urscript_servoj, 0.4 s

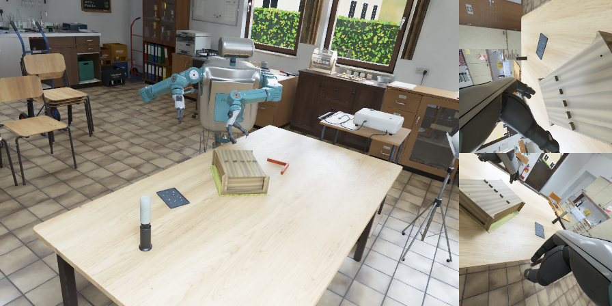R joints 27 65 -2 137 57 -93 42, 430 -329 219, 0 0 -100, 100 0 0, 9, tips 15 29 124, 15 64 126, 6 44 74. L joints 99 -3 -94 68 40 -72 17, 653 -31 217, 45 54 -71, -69 71 10, 96, tips 16 12 123, 21 -106 124, 4 -106 125. Torso joints 259. Base. Camera 2228 -408 841, -90 19 -40, 16 98 10
servoj([0.4725, 1.1303, -0.0402, 2.3957, 0.9890, -1.6196, 0.7417]) # right
rq_move(230) # right
set_thumb([0.015, 0.029, 0.124]) # right
set_index([0.015, 0.064, 0.126]) # right
set_middle([0.006, 0.044, 0.074]) # right
servoj([1.7306, -0.0463, -1.6400, 1.1843, 0.7055, -1.2603, 0.3014]) # left
rq_move(0) # left
set_thumb([0.016, 0.012, 0.123]) # left
set_index([0.021, -0.106, 0.124]) # left
set_middle([0.004, -0.106, 0.125]) # left
set_torso([0.259])
set_base([0.000, 0.000, 0.0000])

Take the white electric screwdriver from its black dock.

servoj([0.4714, 1.1295, -0.0415, 2.3953, 0.9870, -1.6189, 0.7413]) # right
rq_move(229) # right
servoj([1.7542, 0.0328, -1.7492, 1.4646, 0.5209, -1.1560, 0.1499]) # left
set_thumb([0.015, 0.012, 0.123]) # left
set_middle([0.004, -0.107, 0.125]) # left
set_base([0.000, 0.000, -0.0002])
